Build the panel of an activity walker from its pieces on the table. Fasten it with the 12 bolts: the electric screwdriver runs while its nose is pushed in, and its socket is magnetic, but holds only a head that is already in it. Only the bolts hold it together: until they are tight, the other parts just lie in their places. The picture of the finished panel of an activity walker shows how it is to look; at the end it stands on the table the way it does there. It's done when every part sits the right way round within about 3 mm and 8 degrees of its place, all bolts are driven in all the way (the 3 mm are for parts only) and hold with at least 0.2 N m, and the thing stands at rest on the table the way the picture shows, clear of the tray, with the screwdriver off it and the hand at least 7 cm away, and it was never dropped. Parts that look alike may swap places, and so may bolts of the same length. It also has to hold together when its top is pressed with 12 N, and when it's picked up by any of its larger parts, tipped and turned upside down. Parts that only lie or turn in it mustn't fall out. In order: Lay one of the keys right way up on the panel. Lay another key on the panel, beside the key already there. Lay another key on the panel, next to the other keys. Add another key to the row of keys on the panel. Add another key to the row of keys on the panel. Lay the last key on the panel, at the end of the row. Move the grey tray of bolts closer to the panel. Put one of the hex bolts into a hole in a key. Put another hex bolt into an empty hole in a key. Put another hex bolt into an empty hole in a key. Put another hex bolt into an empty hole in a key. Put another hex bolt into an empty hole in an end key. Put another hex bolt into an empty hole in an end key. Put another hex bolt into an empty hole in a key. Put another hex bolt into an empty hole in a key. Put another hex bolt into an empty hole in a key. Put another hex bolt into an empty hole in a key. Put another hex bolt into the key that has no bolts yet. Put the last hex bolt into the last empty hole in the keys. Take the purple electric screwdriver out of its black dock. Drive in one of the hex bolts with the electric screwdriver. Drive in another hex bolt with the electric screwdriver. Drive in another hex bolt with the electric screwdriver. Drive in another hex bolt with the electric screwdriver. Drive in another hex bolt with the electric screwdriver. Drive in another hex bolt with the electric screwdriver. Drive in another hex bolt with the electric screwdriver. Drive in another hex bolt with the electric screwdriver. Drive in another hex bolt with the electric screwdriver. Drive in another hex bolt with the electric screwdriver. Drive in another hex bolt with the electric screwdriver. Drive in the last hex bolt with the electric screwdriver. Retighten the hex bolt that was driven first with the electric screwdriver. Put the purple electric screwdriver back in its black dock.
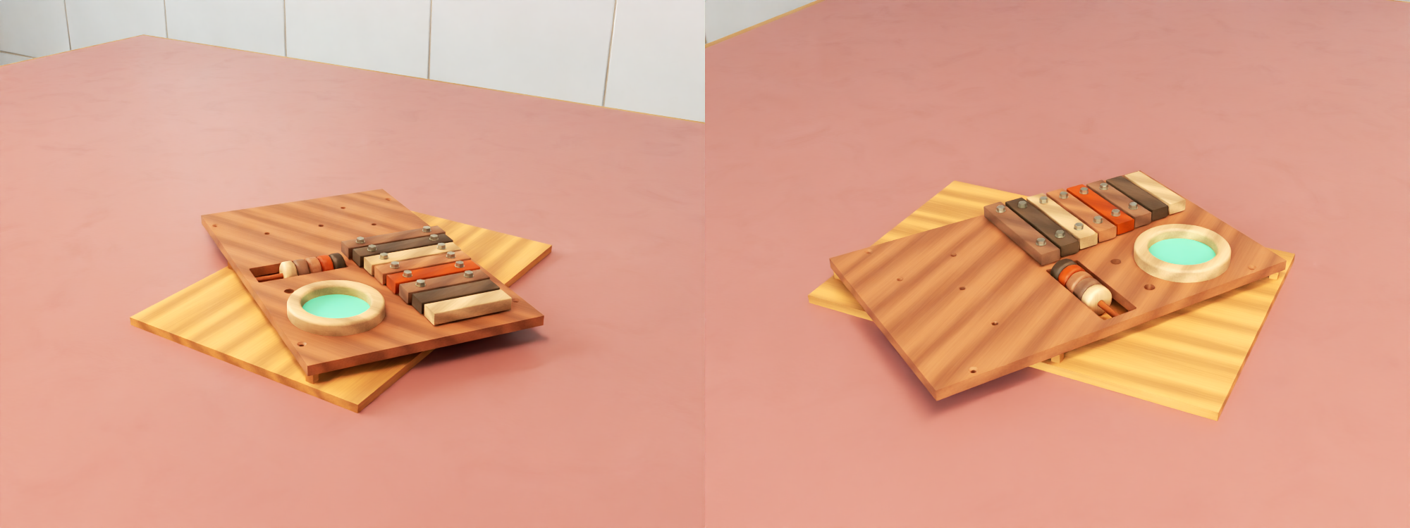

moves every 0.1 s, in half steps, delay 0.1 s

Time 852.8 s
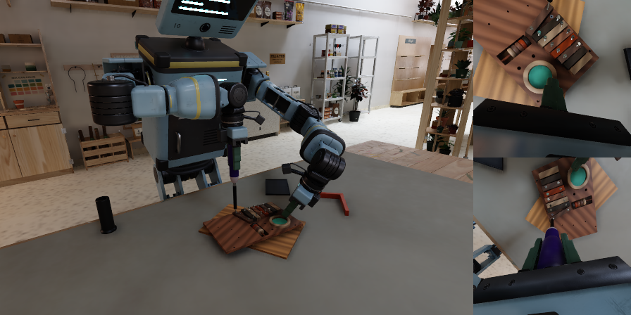C518 R496569443500600500539500408034e431512401 L534607433453585524545500589000e563544496

hold
hold
hold
hold
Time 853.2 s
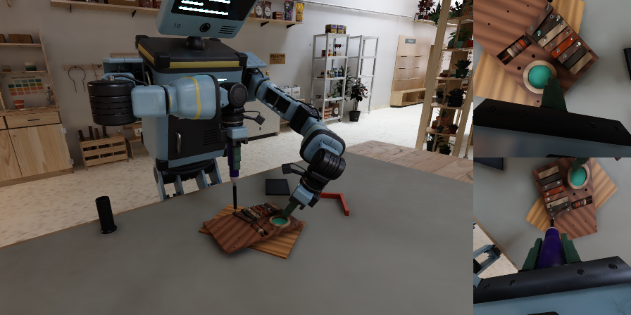C518 R496569443500600500539500408034e431512401 L534607433453585524545500589000e563544496

hold
hold
hold
hold
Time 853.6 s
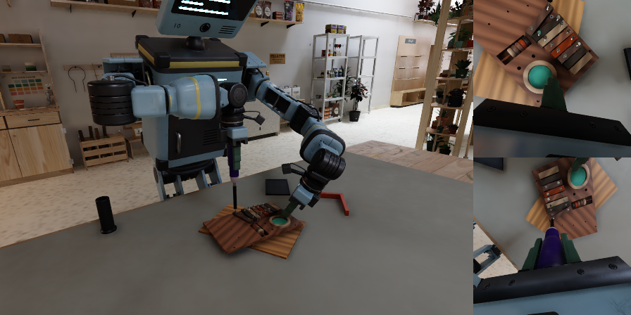C518 R496569443500600500539500408034e431512401 L534607433453585524545500589000e563544496

hold
hold
hold
hold
